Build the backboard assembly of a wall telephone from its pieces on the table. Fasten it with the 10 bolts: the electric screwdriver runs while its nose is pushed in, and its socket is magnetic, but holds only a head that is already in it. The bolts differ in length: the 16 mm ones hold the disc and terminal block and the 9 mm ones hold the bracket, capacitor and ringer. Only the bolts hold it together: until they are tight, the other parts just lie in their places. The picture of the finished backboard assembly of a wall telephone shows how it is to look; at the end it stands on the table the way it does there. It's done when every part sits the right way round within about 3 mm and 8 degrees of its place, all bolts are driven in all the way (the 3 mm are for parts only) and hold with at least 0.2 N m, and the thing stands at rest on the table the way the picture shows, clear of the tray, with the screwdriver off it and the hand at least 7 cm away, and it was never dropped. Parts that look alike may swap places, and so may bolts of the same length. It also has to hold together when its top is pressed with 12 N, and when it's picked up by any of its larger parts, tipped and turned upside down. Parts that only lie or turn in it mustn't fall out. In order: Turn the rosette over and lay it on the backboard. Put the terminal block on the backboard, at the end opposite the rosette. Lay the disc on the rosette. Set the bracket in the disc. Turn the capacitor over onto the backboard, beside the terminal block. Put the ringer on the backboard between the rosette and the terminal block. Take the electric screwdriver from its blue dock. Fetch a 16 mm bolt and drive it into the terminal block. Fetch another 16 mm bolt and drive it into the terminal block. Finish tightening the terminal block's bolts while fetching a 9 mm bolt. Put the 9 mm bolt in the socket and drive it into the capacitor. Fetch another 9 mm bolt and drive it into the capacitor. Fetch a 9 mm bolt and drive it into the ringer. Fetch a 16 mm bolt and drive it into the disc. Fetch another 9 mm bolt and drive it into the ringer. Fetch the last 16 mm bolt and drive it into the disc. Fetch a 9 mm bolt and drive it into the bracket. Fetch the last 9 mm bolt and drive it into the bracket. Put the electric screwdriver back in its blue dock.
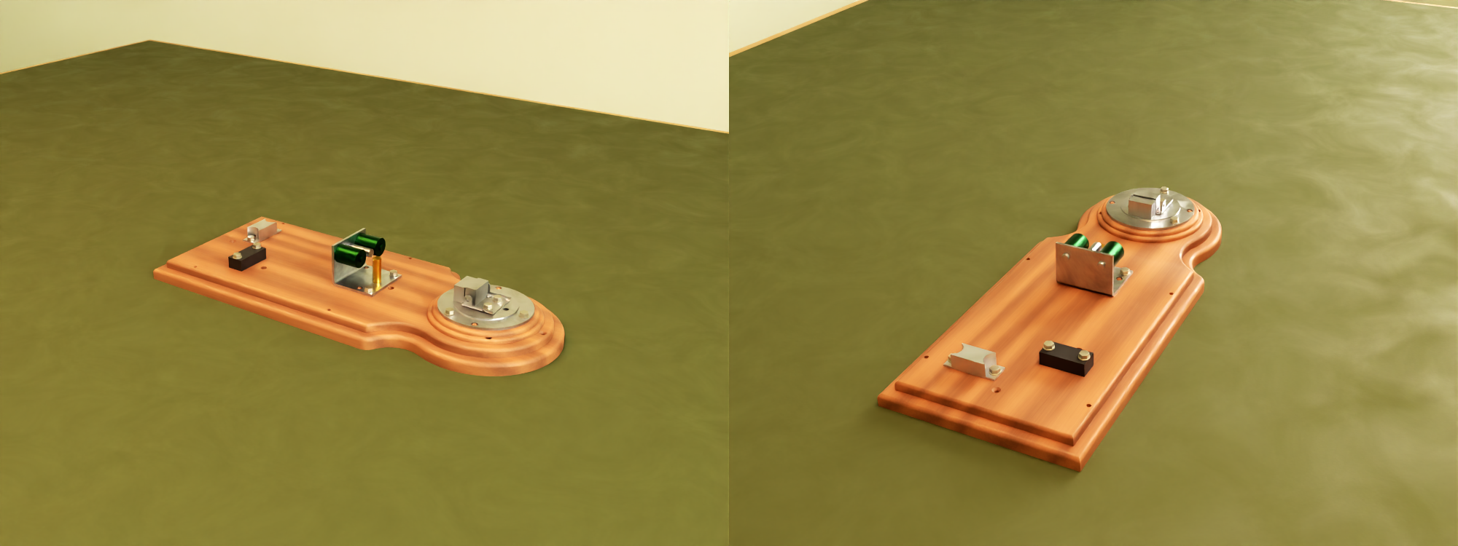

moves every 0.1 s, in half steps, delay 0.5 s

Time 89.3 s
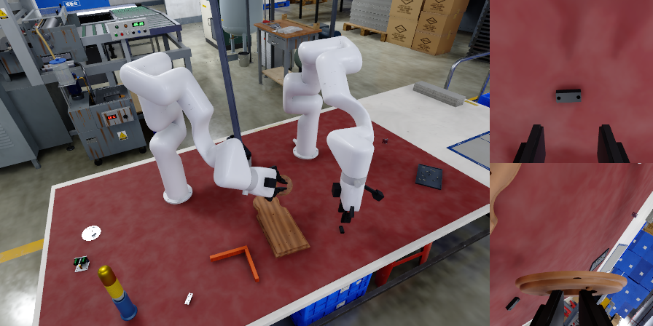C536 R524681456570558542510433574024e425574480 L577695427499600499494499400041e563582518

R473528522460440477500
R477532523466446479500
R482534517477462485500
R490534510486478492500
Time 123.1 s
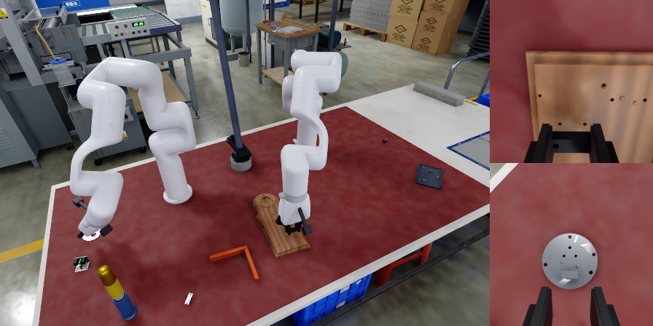C536 R352698429447576538558500582030e410574474 L531702422501600500405500470028e554588510

hold
hold
hold
hold
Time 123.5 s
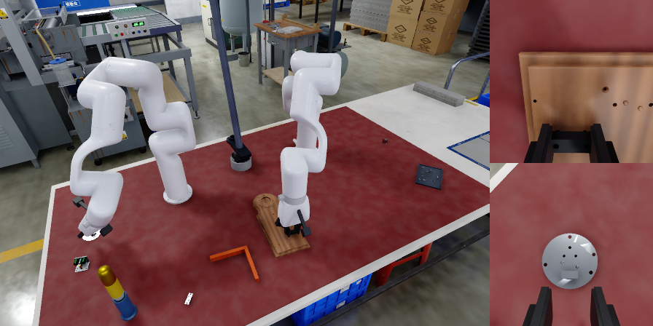C536 R352698429447576538558500582030e410574474 L531706422501600499405500470028e554589509

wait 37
L500502500
L500506500501500498500
hold
L500504500
L500502500
L500504500
hold
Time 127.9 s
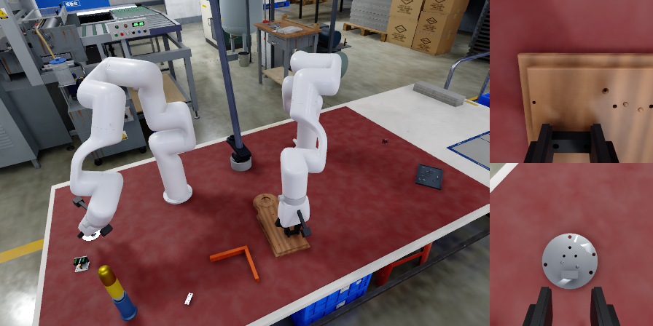C536 R352698429447576538558500582030e410574474 L531706422501600499405500470028e554589509

hold
hold
hold
Le508500499
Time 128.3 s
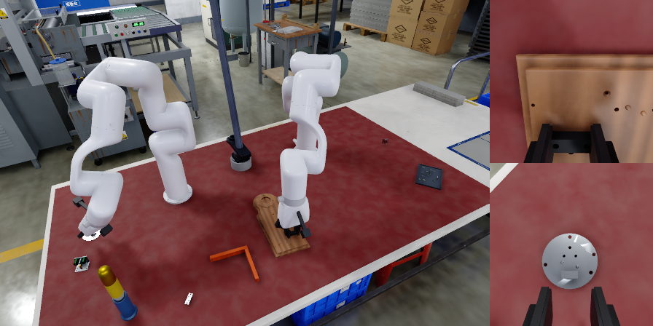C536 R352698429447576538558500582030e410574474 L531707422501600499405501470028e554589509

hold
hold
hold
hold
hold
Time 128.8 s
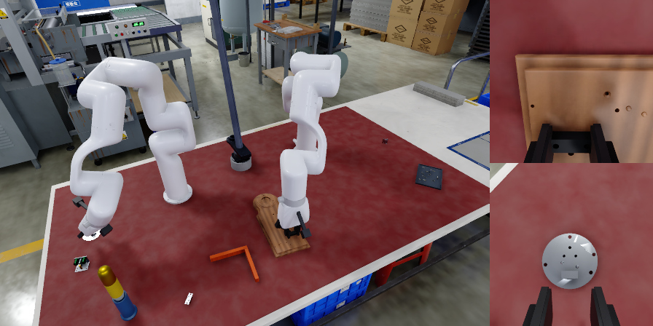C536 R352698429447576538558500582030e410574474 L531707422501600499405501470028e554590508

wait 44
L500500500500500500515
L500500500500500500513
hold
hold
hold
hold
hold
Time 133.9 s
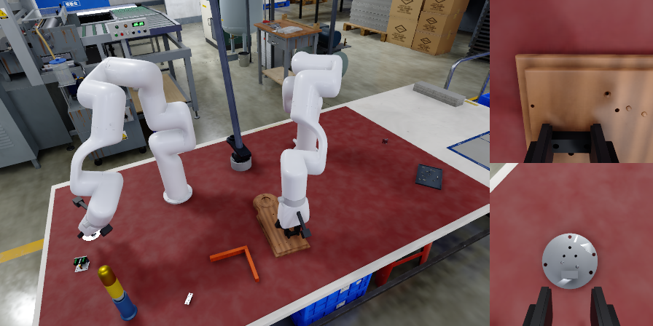C536 R352698429447576538558500582030e410574474 L531707422501600499405501470033e555589508

hold
hold
hold
hold
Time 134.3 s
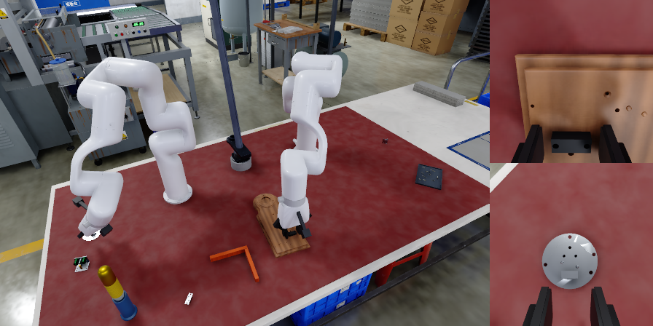C536 R352698429447576538558500582030e410574474 L531707422501600499405501470043e555590508

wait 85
R500502500
R491514506498500499500
R480526513497500498500
R473536519496500499500
R472538517
R478530516498500499500
R484520511
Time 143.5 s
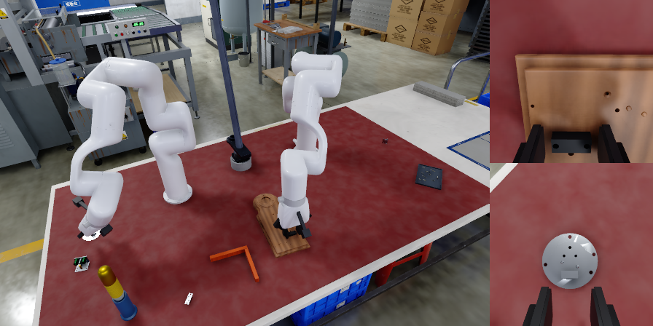C536 R352698429447576537557500582030e410574473 L531707422501600499405501470041e555589508

R492512507
R499504502500500500478
hold
R498500499
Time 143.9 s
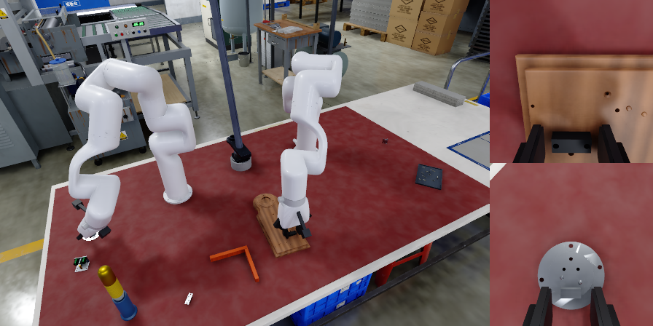C536 R346706433447577536558501582030e410576466 L531707422501600499405501470041e555589508

hold
hold
hold
hold
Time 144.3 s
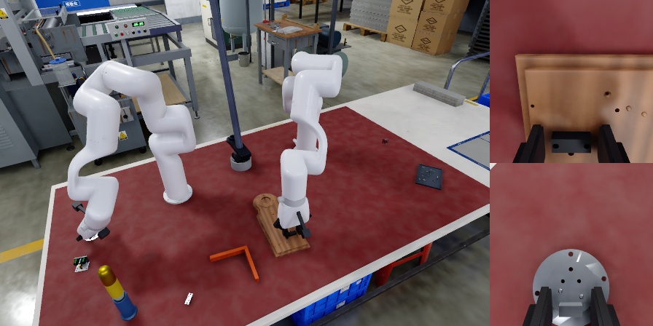C536 R345708434448577536558501581030e410577464 L531707422501600499405501470041e555589508

hold
hold
hold
hold
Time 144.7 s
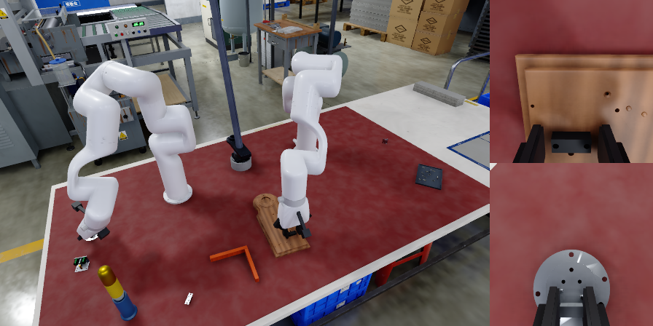C536 R345708434448577536558501582018e410577464 L531707422501600499405501470041e555590508

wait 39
R500498500
R500484500 L502484501
R501464498 L503466502500502500494
R512454497 L512452504
R527454501500502500500 L524456518503504500500
R550466500500506500500 L547462531503508500504
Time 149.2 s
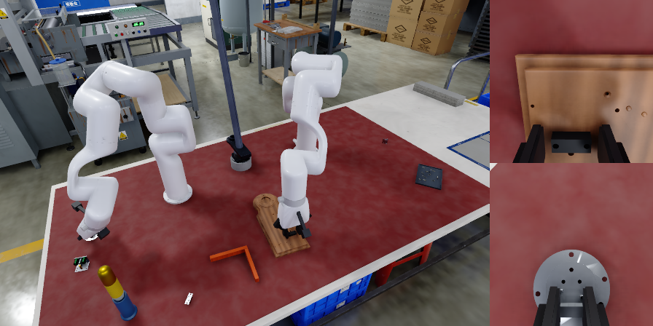C536 R345708434448577536558501582017e410577464 L531707422501600499405501470041e555589508

R570480498498510499500 L566468545504510501500
R589490495500510497500 L580478553504512501500
R597494498500512497500 L580484556506514502500
R601496499500512497500 L578488557506514502500
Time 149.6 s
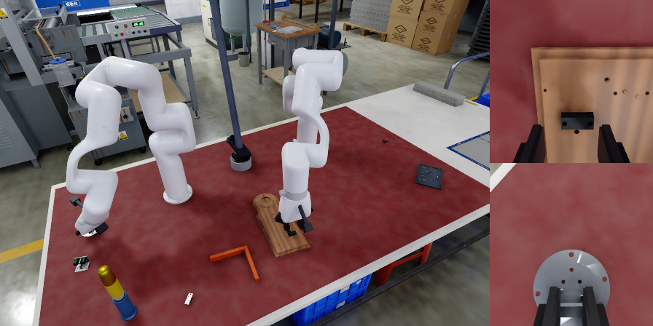C536 R347699434448578536558502581017e409574477 L534698424501600499404501472041e557585513

R607494498500512497500 L583486556504512501500
R609496502500512497500 L584484559504512501500
R605500507500512497500 L584486564506512499500
R607500508500512497500 L583490569506514499500
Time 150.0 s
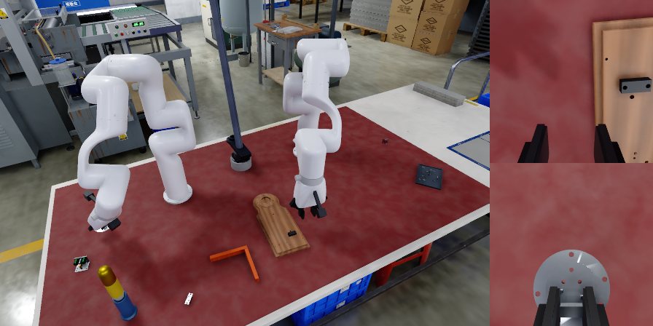C536 R365696433452579538564502577017e409573485 L549693435500600502402501481035e563579524

R607496508498512496500 L576496568504514501500
R604494512498514496500 L575498567504512501500
R606494513498514496500 L579496565506512499500
R604496512500512497500 L577496567506514499500
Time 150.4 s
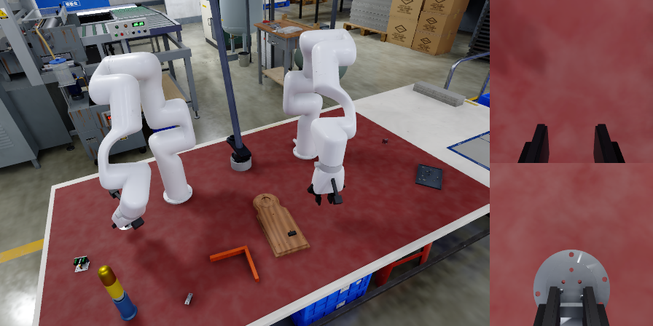C536 R388695434456580541570502571017e410573486 L568690448500600505400501490035e567575536

R606498510500512497500 L573496569506514499500
R605500514498512496500 L573496569506512499500
R599504518498512496500 L569496568506514499500
R600504521498512496500 L569496571506514499500
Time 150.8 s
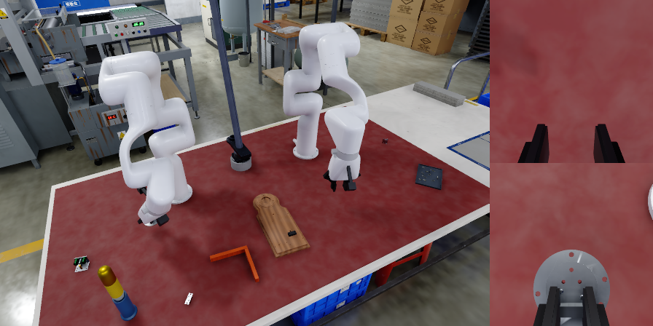C536 R411694436461581543576502565017e411573486 L585689463501600508400501501035e569573547

R603500520497512498500 L571494569504514498500
R604494519497514498500 L568494569504512498500
R603492520500514497500 L569494578506512499500
R600494521500512497500 L565496577506514499500
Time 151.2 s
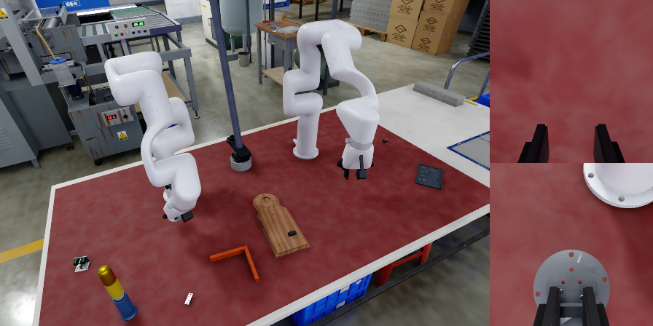C536 R433694440466583545581502558017e416573483 L601688478502599511401500511035e569573557

R602496525498512496500 L566500578504514498500
R599498528497512498500 L567500574504514498500
R598498530497512498500 L570498573506512499500
R600498534498512499500 L571500575505512496500
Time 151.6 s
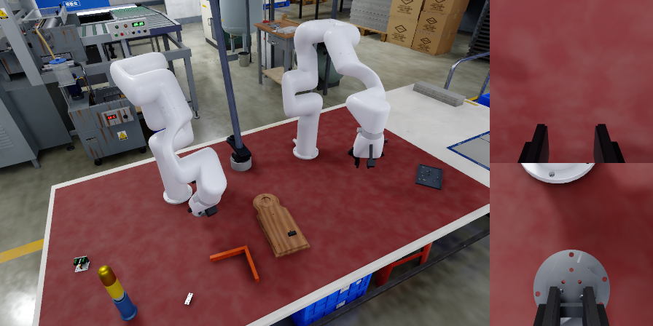C536 R455693444471584546586502550017e421573480 L616687494503599514402500522035e568574565

R600496534497512498500 L568502579505512496500
R597496534497512498500 L564504581504514498500
R596496533498512496500 L567504581504514498500
R590500531500512497500 L564506581505514496500
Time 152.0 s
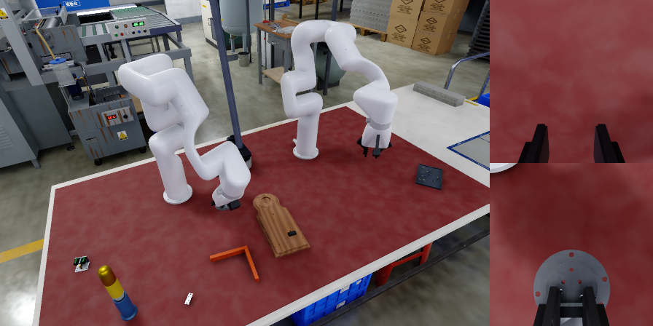C536 R476692450476585547590502543017e427574477 L631687510505599516405500532035e566575570

R584504529498510499500 L564504581505514496500
R561514522498508499500 L564504581505512496500
R537526513 L559508580505512496500
R518530506 L551512574504512498500
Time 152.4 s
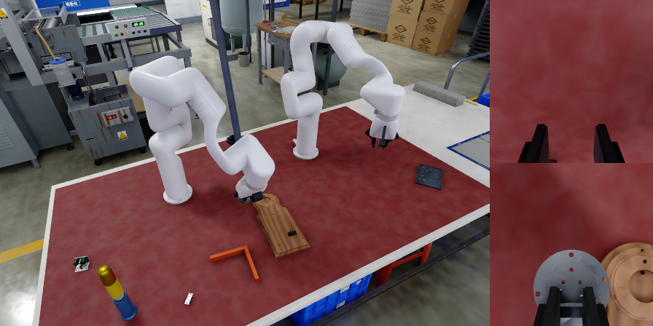C536 R497691457481586547594501535017e435576475 L645687528508598518409500541035e566575571

R511528506 L544514571502510497500
R504518501498502499500 L528516549502508497500
L517520528
L507516508
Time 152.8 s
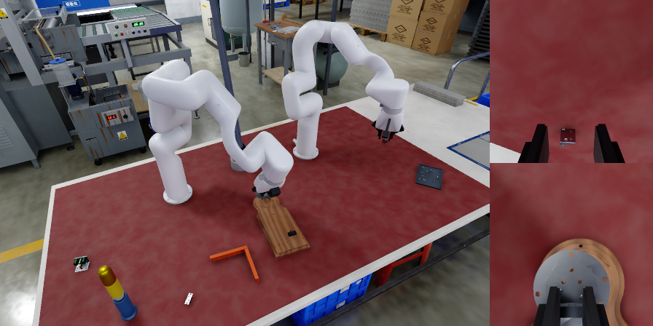C536 R511694462484587547596501529017e442579472 L658689546512597521413500550035e569574567

hold
R498500499
hold
hold
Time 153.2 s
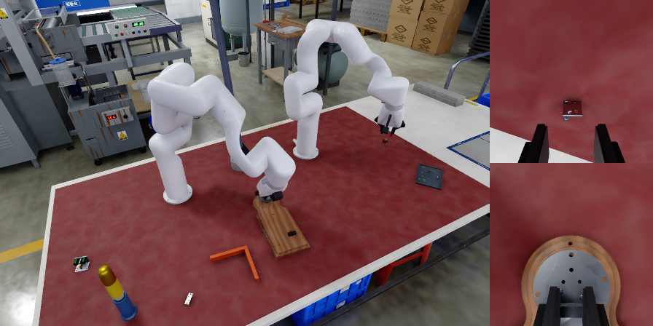C536 R512699463485587547596501529017e444581470 L665692557514597522416500555035e574573562

L500500500
hold
hold
hold
hold
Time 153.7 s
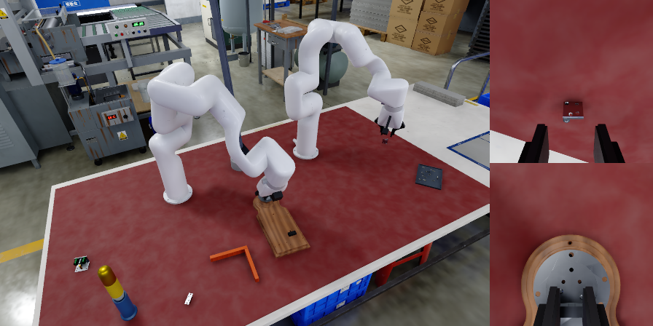C536 R512699463485587547596501529017e444581470 L666693557514597522416500555035e574573561

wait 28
R500500500
R500508500
R499516502497498500500
R499518502
R500512500
R498506499
hold
hold
hold
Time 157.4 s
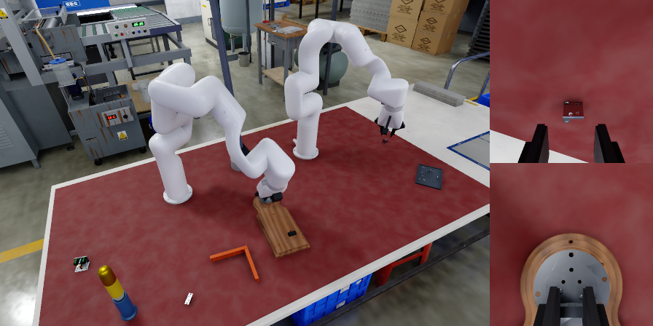C536 R512701463485587546596501530017e445581470 L666693557514597522416500555035e574573561

hold
hold
hold
hold
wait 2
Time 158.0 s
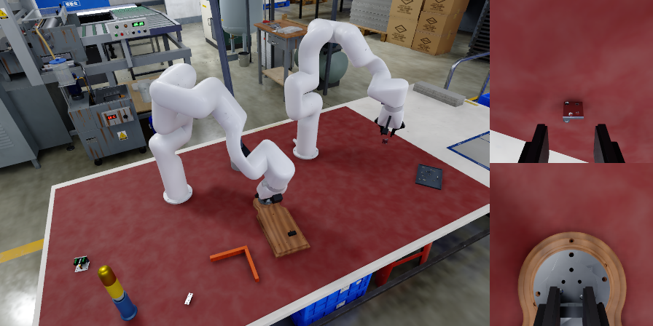C536 R512702463485587546596501530017e446581470 L666693557514597522416500555035e574573561

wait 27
R500500500
R500502500
R500504500
R500504500
R500504500
hold
R500502500
hold
hold
hold
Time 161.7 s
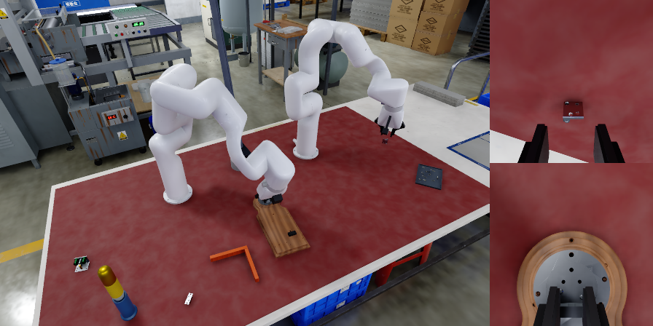C536 R512703463485588546596501530017e446582470 L666693557514597522416500555035e574573561

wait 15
R500500500500500500514
R500500500500500500513
hold
hold
hold
hold
